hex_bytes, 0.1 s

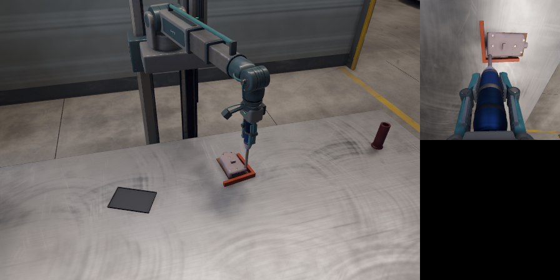R 142 703 920, 0 100 1, -42 -1 91, 33. Base. Camera 888, 1 62 79, 100 -1 0

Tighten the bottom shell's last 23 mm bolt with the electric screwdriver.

7FB80680E809801800FEF800800800
